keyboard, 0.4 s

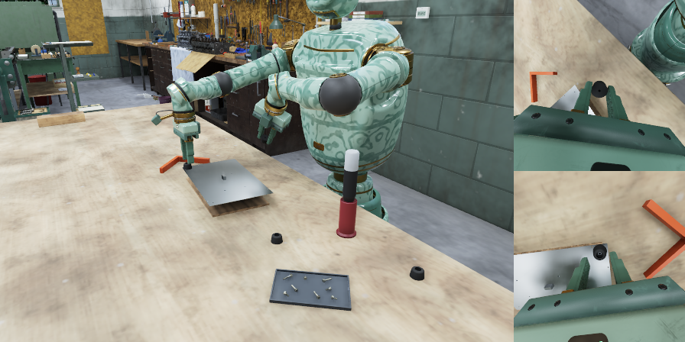R -230 415 1162, 1 100 -3, -48 3 88, 38. L 20 367 1214, -22 87 44, 80 42 -43, 27. Base. Camera 1251, -1 37 93, 100 2 0

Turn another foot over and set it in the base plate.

R> d45 r21 w15 k17 l9 z4 L> a1 r41 s11 i31 q18 l5 x6
